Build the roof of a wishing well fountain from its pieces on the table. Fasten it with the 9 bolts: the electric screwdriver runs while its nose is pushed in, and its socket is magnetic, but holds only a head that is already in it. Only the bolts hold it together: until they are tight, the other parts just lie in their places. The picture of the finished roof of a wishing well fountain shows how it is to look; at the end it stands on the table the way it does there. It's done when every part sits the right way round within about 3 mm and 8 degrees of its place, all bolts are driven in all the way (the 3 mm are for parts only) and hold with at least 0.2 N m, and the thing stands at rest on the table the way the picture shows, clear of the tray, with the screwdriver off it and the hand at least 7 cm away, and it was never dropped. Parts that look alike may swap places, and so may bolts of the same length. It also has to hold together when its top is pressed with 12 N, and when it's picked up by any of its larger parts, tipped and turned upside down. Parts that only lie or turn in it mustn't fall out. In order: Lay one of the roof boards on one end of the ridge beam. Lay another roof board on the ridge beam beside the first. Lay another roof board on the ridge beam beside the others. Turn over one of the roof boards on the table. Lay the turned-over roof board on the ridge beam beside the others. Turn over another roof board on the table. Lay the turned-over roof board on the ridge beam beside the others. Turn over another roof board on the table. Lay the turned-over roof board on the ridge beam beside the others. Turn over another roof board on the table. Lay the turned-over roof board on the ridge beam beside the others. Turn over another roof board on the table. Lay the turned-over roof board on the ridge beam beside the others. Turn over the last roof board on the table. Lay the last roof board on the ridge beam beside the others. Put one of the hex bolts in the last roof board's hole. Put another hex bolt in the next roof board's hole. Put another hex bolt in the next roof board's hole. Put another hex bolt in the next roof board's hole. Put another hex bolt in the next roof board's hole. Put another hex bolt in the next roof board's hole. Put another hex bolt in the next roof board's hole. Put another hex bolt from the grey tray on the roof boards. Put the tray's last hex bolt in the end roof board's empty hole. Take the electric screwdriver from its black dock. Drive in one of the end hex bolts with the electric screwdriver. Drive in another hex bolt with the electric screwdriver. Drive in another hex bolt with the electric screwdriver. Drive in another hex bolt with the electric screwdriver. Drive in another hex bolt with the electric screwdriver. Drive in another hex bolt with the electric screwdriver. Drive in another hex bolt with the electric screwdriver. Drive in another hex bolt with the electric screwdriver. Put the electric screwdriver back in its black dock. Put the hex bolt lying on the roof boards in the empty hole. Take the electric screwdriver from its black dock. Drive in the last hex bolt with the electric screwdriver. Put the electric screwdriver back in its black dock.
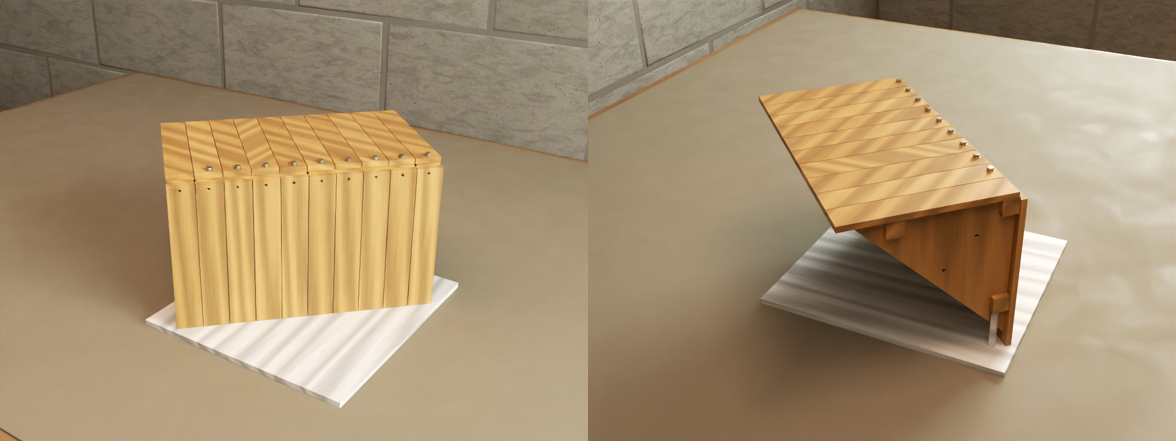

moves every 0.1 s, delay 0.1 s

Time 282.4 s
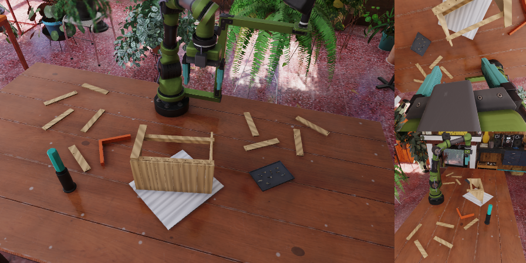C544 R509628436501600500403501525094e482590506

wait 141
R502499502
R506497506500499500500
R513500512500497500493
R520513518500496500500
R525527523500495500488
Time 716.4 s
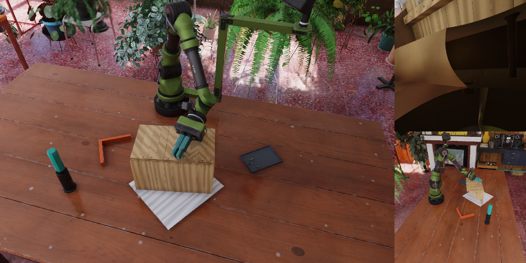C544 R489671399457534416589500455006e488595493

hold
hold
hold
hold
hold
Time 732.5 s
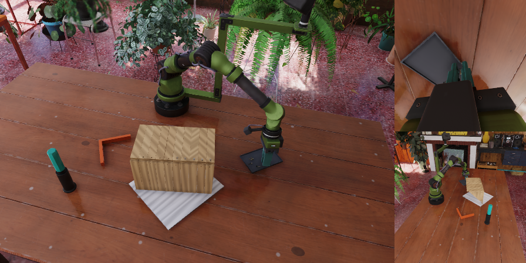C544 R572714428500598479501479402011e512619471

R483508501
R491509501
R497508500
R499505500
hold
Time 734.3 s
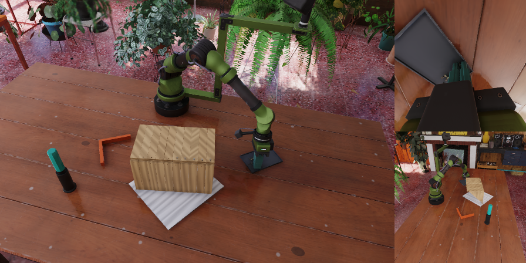C544 R566718428500598479500479402006e510619470

R508492507
R507498506
R504506503500500500515
R502506501500500500508
hold
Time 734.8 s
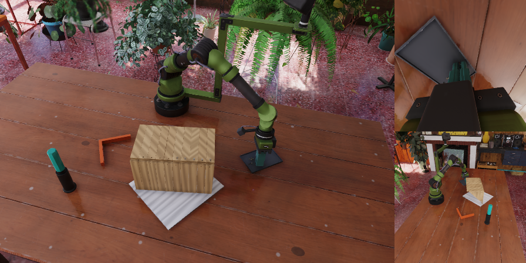C544 R569718431500598479501479402006e511619471

hold
hold
hold
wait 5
R500500500501500500500
R497501500507499498500
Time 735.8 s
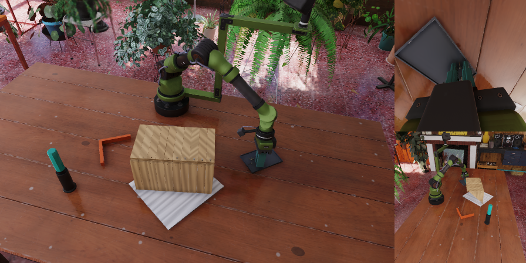C544 R569718431500598479501479402014e511619471

R494502499514498496500
R493503499515498496500
R495503500512498497486
R497502500506499498500
R498502500502499499500
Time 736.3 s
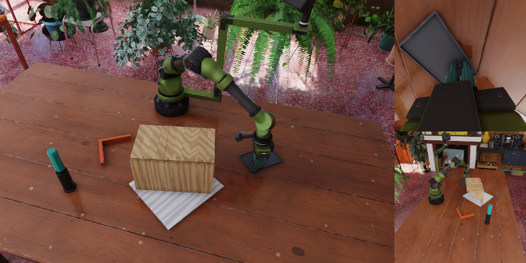C544 R567719431505600500503500400014e505624464

hold
hold
hold
hold
hold
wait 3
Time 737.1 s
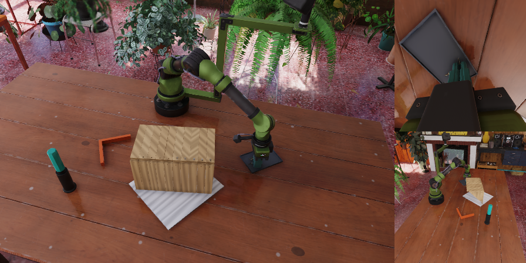C544 R567719430506600501504501400006e505624464

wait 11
R499495500498499502500
R498483499496497503500
R499468498494494504500
R498459497492492505500
R497454497491491507500
R493452496490490508500
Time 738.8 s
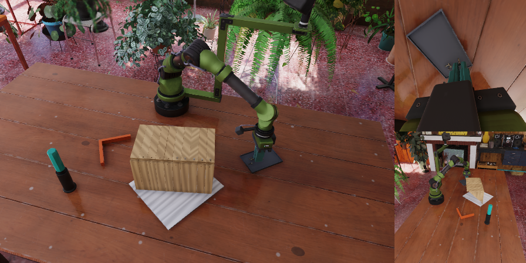C544 R566704429500600491514491401006e505614472

R487453494489489509500
R480455492488488511500
R472458489488488512500
R466462487488488513500
R461468487488488514500
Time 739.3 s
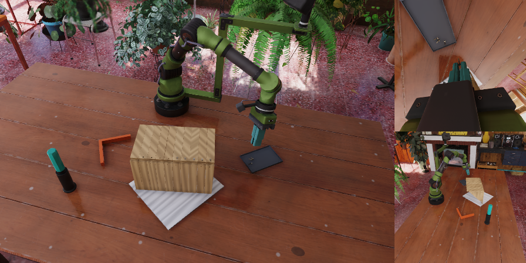C544 R553678424486593465541473413006e499602484

R458473488489488515500
R455478487490489515500
R453482485490490515500
R452485485490490516500
R451488485490490517500
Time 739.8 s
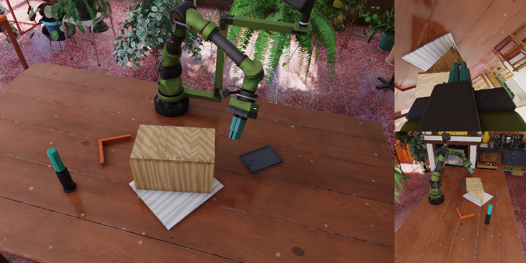C544 R532667416474579444563470428006e490594496

R450491485491491517500
R449493485491491517500
R450496486491492517500
R452500487492493518500
R455502487493494517500
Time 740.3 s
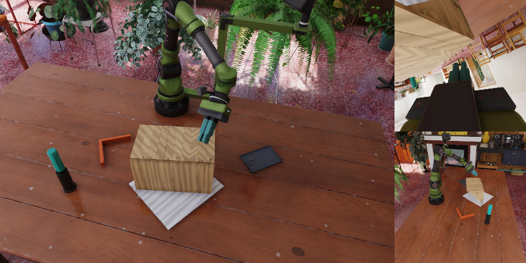C544 R505664406464557426582481446006e485591502

R458504488493495516500
R463506490494496514500
R470506492495497511500
R478506494497498508500
R485507496498499506500
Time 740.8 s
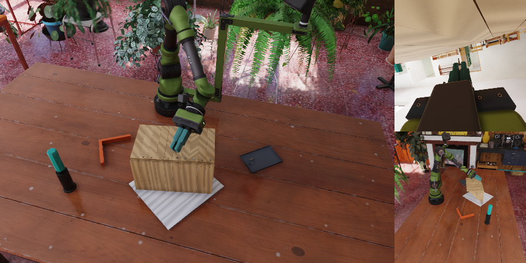C544 R485666400458537417588497454006e484592498

R492508498
R497508500499500501500
R499506501
hold
hold
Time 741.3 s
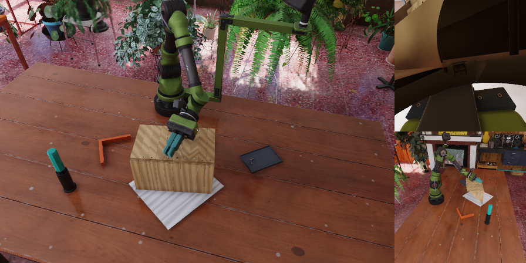C544 R482670399457534416589500454006e484593495

hold
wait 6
R500502500
R500505500
R500505500
hold
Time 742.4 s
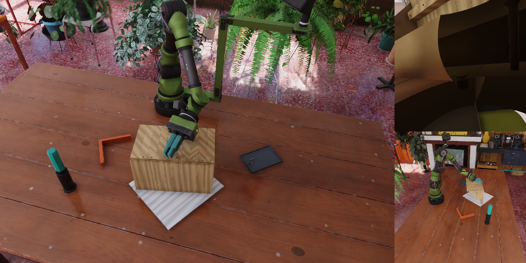C544 R482671399457533416589500454006e485594494

hold
hold
hold
hold
hold
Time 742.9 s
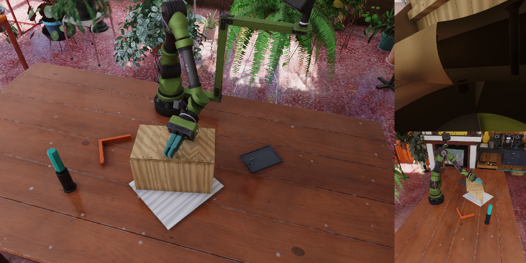C544 R482671399457533416589500454006e485594494

hold
hold
hold
hold
hold
hold
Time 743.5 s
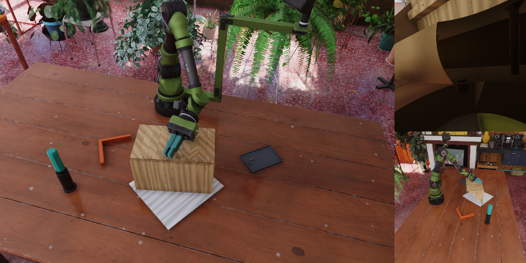C544 R482671399457533416589500454006e485594494

hold
hold
hold
hold
hold
hold
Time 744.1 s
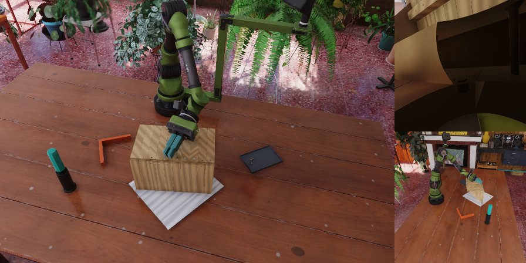C544 R482671399457533416589500454006e485594494

hold
hold
hold
hold
hold
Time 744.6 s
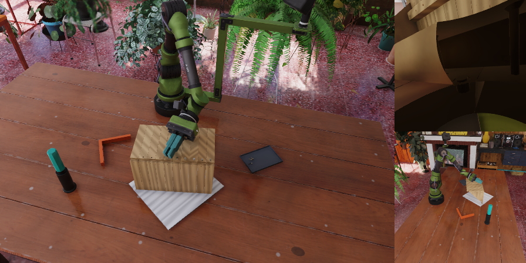C544 R482671399457533416589500454006e485594494

hold
hold
hold
hold
hold
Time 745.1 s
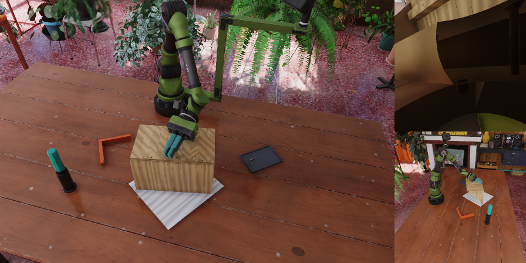C544 R482671399457533416589500454006e485594494

hold
hold
hold
hold
hold
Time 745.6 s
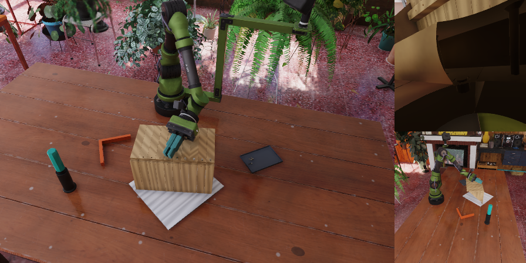C544 R482671399457533416589500454006e485594494

hold
hold
hold
hold
hold
hold
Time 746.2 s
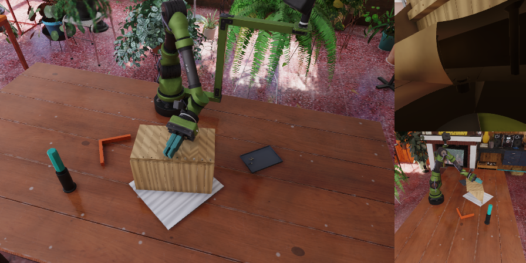C544 R482671399457533416589500454006e485594494

hold
hold
hold
hold
hold
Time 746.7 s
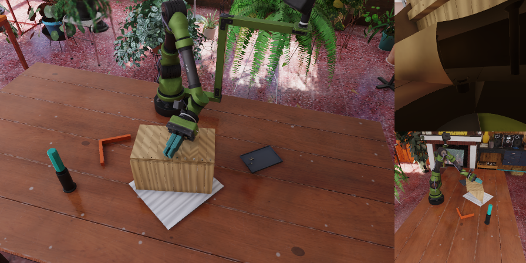C544 R482671399457533416589500454006e485594494

R500499500
R500497500
R500497499
hold
R500499500
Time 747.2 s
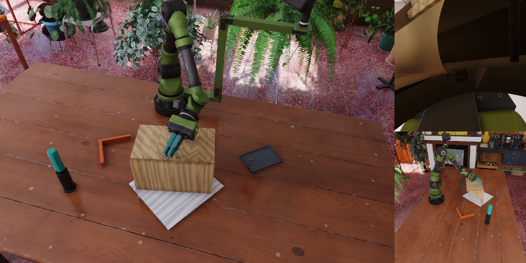C544 R482670399457534416589500454006e484593495

hold
hold
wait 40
R500501501
R500502502
hold
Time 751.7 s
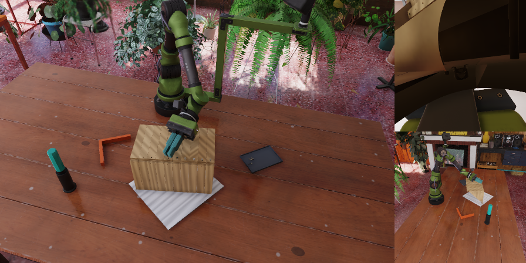C544 R482670399457534416589500454006e484593495

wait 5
R500500499
hold
R499500500
hold
hold
